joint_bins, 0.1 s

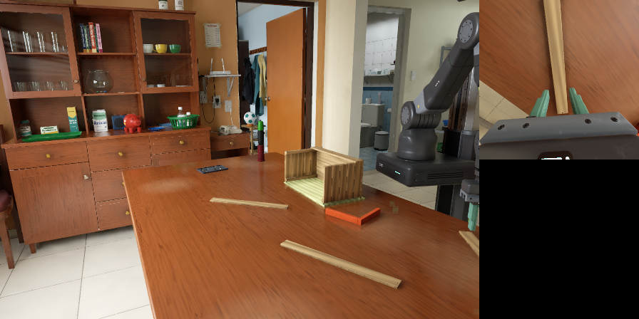R joints -80 57 78 0 46 12, 222 533 827, 0 -1 -100, 93 -38 0, 40. Torso joints 483. Base. Camera 917 1234 1210, -8 -97 -23, -100 9 -3

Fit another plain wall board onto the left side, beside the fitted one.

128 134 128 128 123 128 92 128 128 128 128
